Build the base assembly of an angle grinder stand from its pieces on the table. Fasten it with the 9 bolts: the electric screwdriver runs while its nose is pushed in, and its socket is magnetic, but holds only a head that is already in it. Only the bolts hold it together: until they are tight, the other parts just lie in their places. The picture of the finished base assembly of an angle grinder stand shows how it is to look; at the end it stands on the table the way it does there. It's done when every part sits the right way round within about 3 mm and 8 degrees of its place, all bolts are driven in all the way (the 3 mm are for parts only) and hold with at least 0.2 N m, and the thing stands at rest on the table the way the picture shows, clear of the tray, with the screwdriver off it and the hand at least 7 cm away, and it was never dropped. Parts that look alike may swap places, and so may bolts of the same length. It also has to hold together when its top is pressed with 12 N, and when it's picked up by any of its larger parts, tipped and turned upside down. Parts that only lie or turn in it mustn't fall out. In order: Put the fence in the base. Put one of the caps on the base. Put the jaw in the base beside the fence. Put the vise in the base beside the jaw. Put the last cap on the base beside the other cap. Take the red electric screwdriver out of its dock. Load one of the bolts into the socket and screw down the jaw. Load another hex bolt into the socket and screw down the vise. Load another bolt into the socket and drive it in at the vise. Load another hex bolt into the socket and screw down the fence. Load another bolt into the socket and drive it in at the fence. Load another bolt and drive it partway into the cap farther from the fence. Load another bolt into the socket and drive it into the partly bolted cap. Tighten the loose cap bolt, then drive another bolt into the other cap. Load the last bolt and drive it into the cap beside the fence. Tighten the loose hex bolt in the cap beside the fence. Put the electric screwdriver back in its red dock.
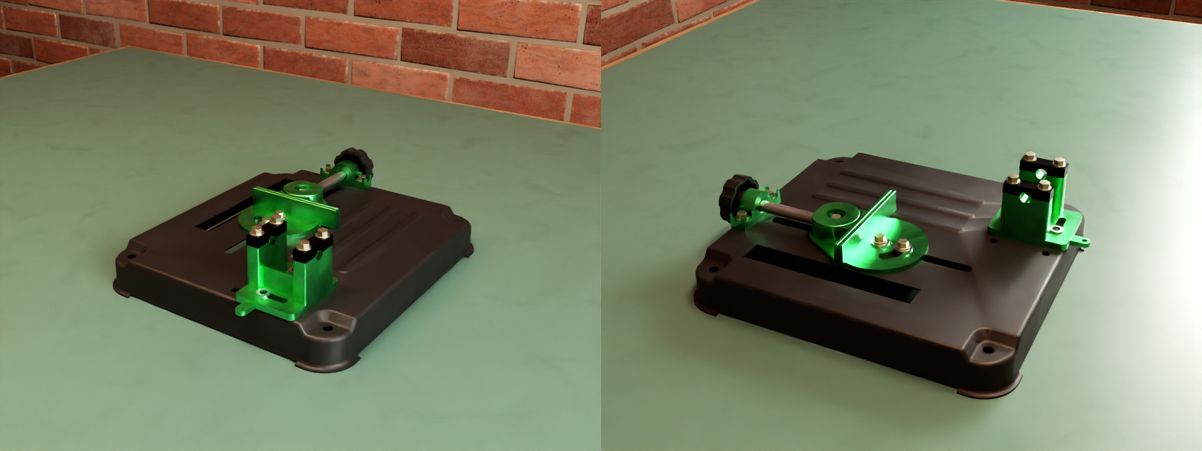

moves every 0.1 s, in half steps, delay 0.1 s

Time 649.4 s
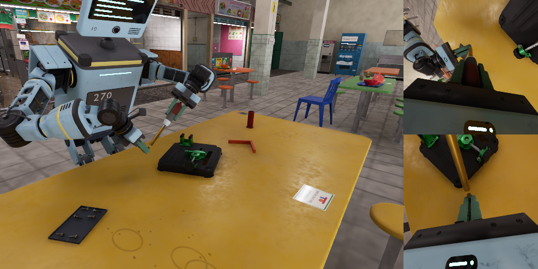C520 R449601468544581539567500426004e350572441 L470572487448571452581558498030e496552588

R504492505
R504492505
R504494505 L500498500502496504500
R502496504 L498498499516478515500
R502498504 L500498500528460526500
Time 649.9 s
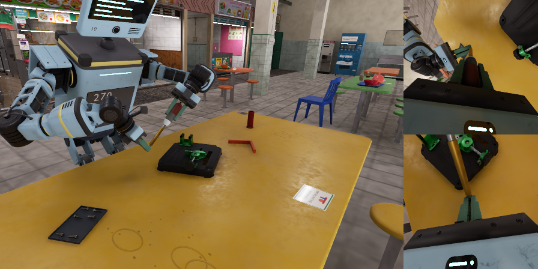C520 R450600469544581539567500425004e351571441 L470572487447571452578562507030e496552588

L500498500535454530500
R501498503 L500498500535454530500
R500498500 L498498499534452532500e503486502
L500498500534452532500
L500498500535452530500
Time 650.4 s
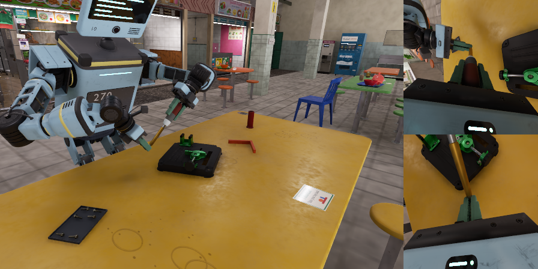C520 R450599470544581539567500426004e351571441 L470572487448571453547570553030e497550588

R502498501 L500500500535452530500
L500500500535454530500
L500500500535454530500
R500498500 L500498500535452530500e503484502
L499498502532456528500
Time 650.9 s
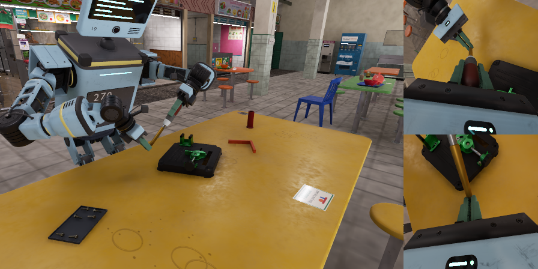C520 R451599470544581539567500426004e352571441 L469572487448571453490550586030e497547589

L499498502519476518500
hold
R500500500
L500500500500500500500
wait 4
L499498502
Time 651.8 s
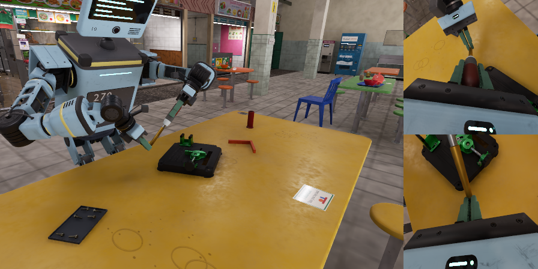C520 R451599470544581539567500426004e352571441 L469572487447571453477542588030e497546589

hold
hold
hold
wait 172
R500500500500500500514
R500500500500500500503
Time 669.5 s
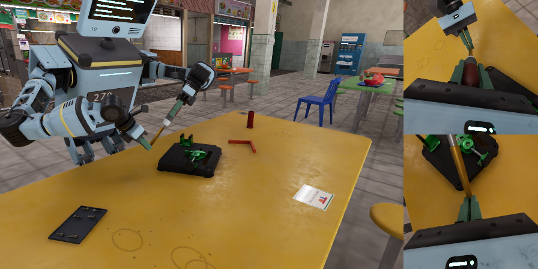C520 R451599470544581539567500426010e352571441 L469572487447571453477542588030e497546589

hold
R500500500500500500496
R498502499 L500498500
hold
R500500500500500500504
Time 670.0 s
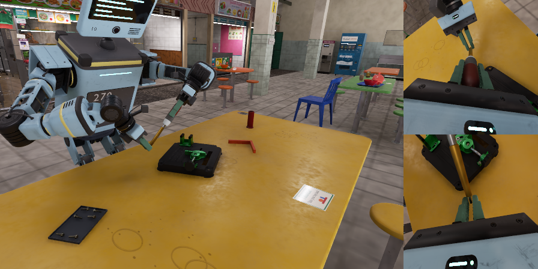C520 R451599470544581539567500426010e351571441 L469572487447571453477542588030e497546589

R498498499
R497494498
R489490491499502502500
R483488482498504503500
R476496465497512508500 L502494504
